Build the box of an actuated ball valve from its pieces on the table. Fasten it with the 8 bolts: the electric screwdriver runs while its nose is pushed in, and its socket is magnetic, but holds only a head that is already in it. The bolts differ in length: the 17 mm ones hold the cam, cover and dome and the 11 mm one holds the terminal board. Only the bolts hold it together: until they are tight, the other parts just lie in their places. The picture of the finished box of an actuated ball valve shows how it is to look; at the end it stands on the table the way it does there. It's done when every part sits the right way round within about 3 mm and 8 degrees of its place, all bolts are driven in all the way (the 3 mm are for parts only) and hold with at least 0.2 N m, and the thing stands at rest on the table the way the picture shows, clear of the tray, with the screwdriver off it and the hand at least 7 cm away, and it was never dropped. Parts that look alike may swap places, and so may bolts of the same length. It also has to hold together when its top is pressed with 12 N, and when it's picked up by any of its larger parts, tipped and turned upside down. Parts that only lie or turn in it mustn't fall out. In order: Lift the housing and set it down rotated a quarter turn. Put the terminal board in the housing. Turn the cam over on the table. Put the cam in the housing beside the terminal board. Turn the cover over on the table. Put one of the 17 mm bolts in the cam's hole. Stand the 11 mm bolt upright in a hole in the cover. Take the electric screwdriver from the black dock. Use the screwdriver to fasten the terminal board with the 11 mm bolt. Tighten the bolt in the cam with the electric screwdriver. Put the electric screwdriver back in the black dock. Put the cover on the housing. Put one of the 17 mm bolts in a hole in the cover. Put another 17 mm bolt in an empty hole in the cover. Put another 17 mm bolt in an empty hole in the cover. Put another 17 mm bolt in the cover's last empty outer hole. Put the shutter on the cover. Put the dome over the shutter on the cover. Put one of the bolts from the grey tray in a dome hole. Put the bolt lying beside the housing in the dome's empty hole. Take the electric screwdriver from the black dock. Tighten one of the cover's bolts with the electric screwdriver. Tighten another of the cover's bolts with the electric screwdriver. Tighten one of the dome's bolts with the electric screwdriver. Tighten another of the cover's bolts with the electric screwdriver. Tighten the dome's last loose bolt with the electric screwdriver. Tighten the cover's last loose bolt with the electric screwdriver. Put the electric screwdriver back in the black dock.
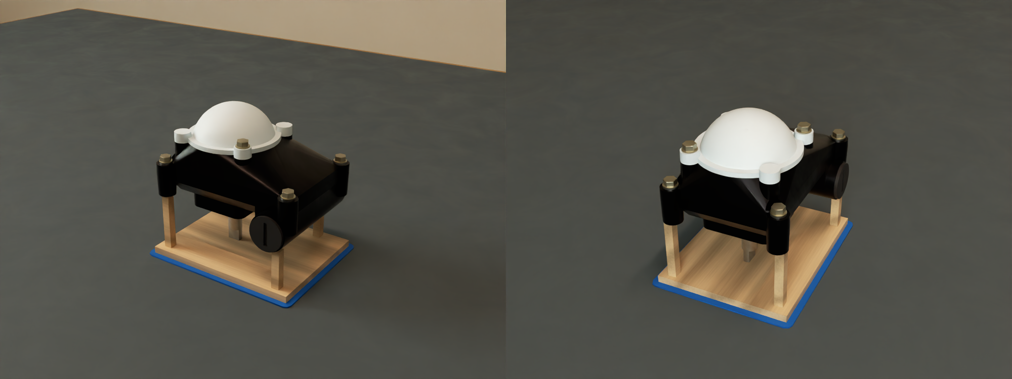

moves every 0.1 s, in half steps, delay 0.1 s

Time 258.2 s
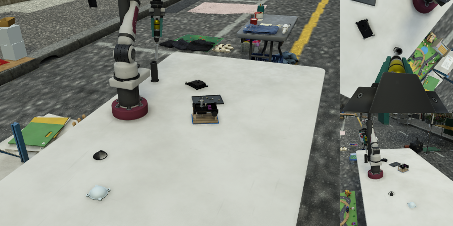C528 R478631713499596472404492475031

R560516504513418513500
R562516502515416511500
R562516496515416509500
R561518488515416509500
R559520482514416505500
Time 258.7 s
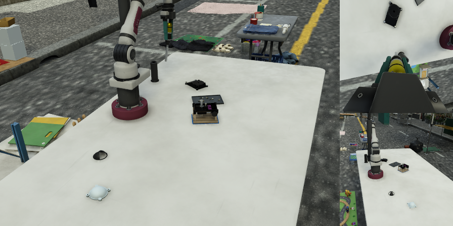C528 R495636714504599486448490415031

R554522476514416503500
R552520470514416499500
R550520468512416497500
R547520463512416493500
R545520455511418489500
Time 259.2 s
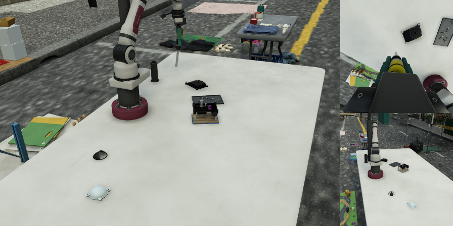C528 R509643707507600503522501403031

R539522453509424487500
R531526458505432488500
R522528466503448488500
R512526475501464492500
R503522486500480496500
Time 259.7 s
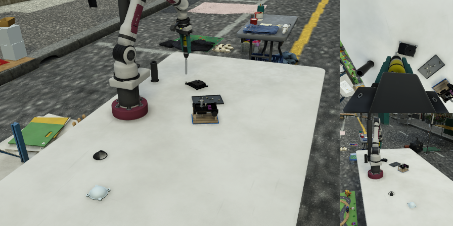C528 R517650697512598516573503432031

R500516496
R500510500
hold
hold
hold
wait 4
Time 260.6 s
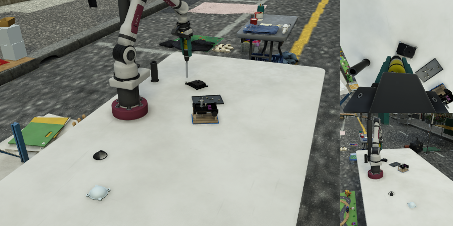C528 R518653696511598517577502436031

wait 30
R498504496
R496510494
R493512492
R493514492
R494514494
R496512494
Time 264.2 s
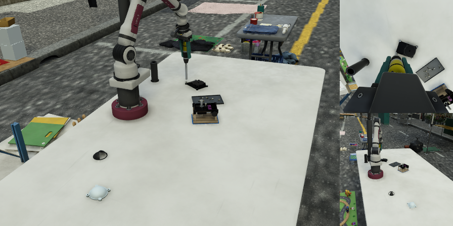C528 R516656695512598517577502436031

R496508496
hold
hold
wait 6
R502498500
R504498500
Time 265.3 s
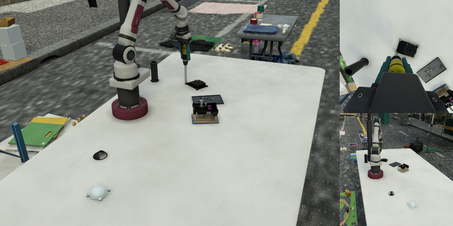C528 R516658694511598517577502436031

R506498500
hold
R500498500500500498500
hold
R500498500
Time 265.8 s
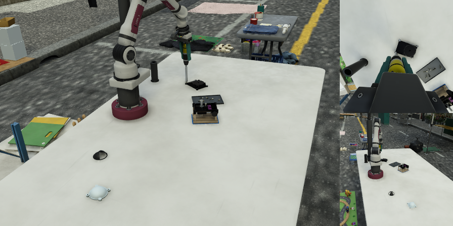C528 R516658694512598516577501436031

hold
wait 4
R500502500
R500504498
R500506498
R500506500
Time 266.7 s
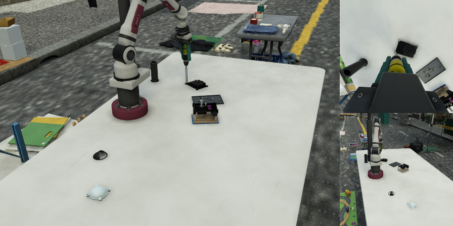C528 R517658694512598516577501436031

R500498500
hold
hold
hold
hold
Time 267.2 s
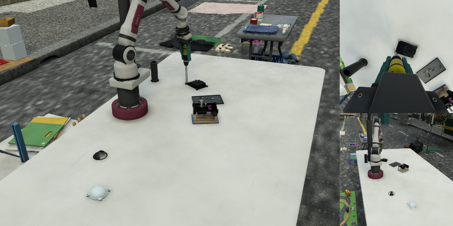C528 R517658694512598516577501436031

hold
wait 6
R500502500
R500506500
R500510500
hold
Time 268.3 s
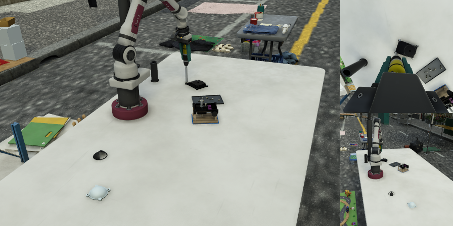C528 R517659694512598516577501436031

hold
R500506500
R500508500
hold
hold
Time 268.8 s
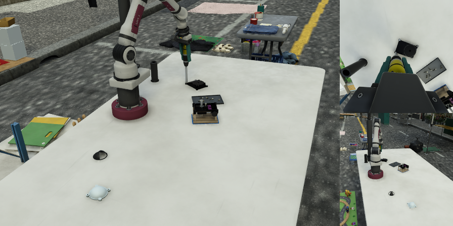C528 R517659694512598516577501436031

R500508500
hold
hold
R500506498
R500508498
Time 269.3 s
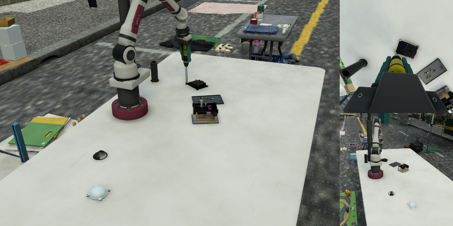C528 R517660694512598517577501436031

hold
hold
hold
hold
hold
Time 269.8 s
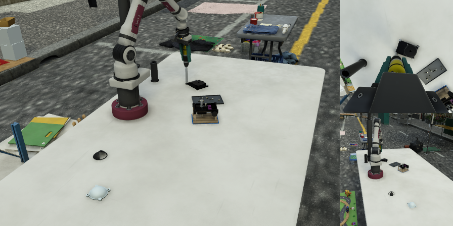C528 R517660694512598517577501437031

hold
hold
hold
hold
hold
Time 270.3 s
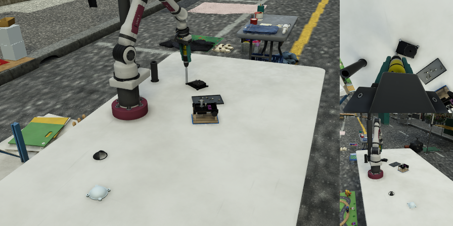C528 R517660694512598517577501437031

hold
R500498500
R498488500
R498480500
R500472500
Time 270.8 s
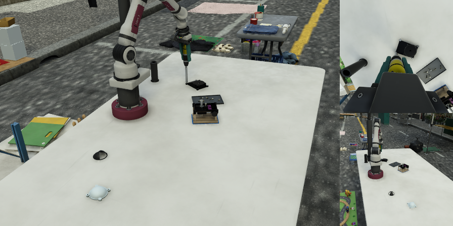C528 R516658694512598516577501436031

R502470504500500502500
R505472508
R505482508
R502492504
hold
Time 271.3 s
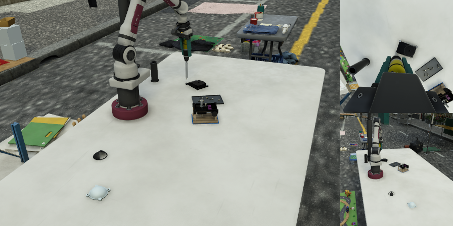C528 R517653695511598516577502436031

hold
hold
hold
hold
hold
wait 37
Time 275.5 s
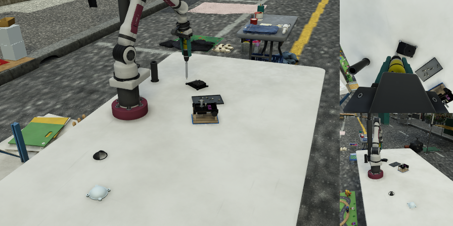C528 R517653695512598516577502436031

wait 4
R500498498
R503496490500502500500
R508494477500506500500
R513492455500512500500
R517488435500518500500
R520482416498522500500
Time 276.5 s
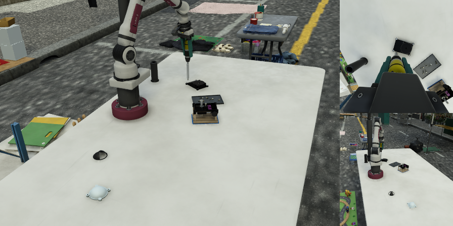C528 R519651688512598516573502432031

R521478404498526500500
R525474396498530500500
R527474394498532500500
R529472394496534500500
R531472394496534500500
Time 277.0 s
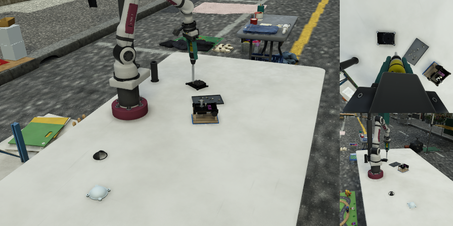C528 R525645662516598513554503416031

R529474398498536500500
R527476400498536500500
R523476400498536500500
R521478400496536500500
R521476398496536498500
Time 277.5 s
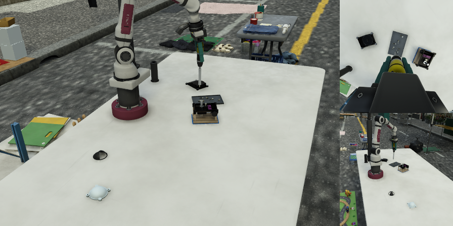C528 R532639635518598508525503403031

R523472398498536498500
R527472398498536500500
R531476400498536500500
R529482406498532500500
R524490416498528498500
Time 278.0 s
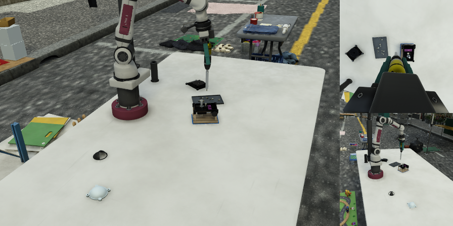C528 R538633609520598502493503400031

R516504437496520498500
R509518457498514500500
R502526478498508500500
R499530492
R498524500
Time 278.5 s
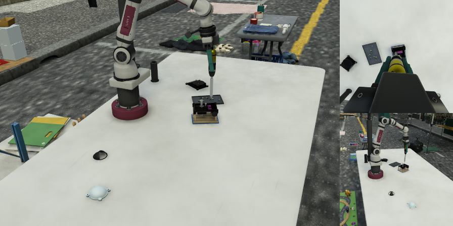C528 R540636597520598498480502402031

R498516500
R500508500
hold
hold
hold
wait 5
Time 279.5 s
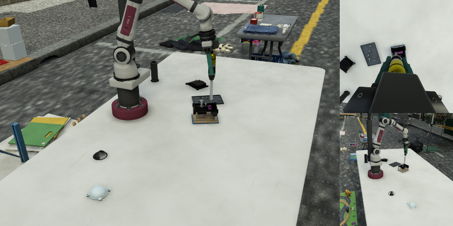C528 R540640597520598497479501402031

hold
hold
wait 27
R498504502
R494510504
R492514505
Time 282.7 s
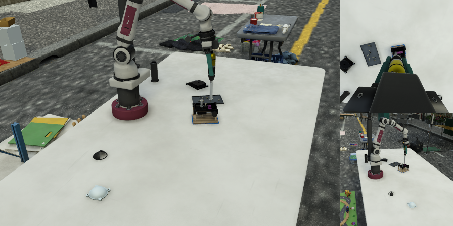C528 R540640597520598497479501402031

R492516505
R494512504
hold
hold
hold
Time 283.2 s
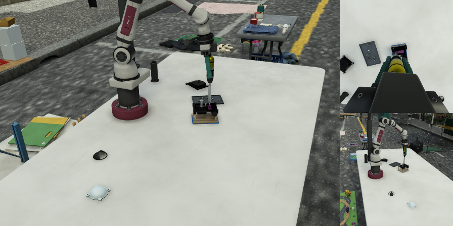C528 R539644598520598497479501402031

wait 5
R498500500
R498502500
R498504500
R498508500
R498510500
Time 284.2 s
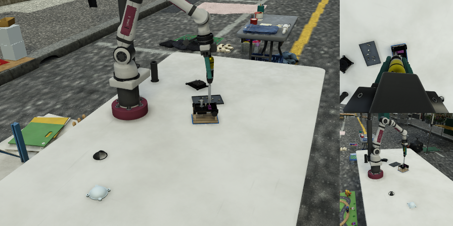C528 R538644598520598497480501402031

R500510498
R500510498
R500506500
R500498500
hold
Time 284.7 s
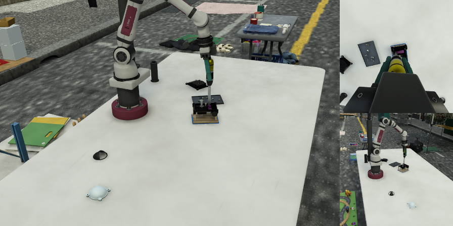C528 R538647598520598497480502402031

hold
hold
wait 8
R498498498
hold
hold
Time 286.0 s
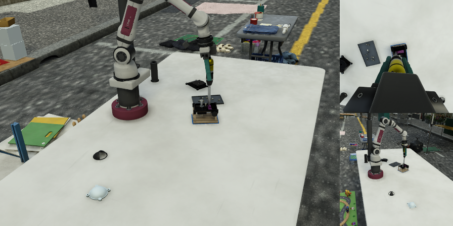C528 R538646597520598497479501402031

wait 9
R500500500
R500504500
R500508500
R500512500
hold
R500508500
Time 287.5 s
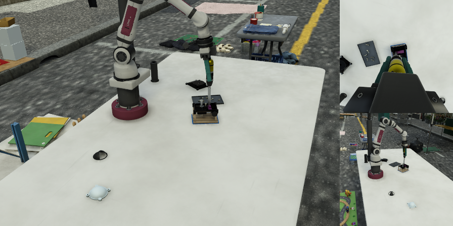C528 R538647597520598497479501402031

hold
R498508500
R498508500
R500508500
R500508500
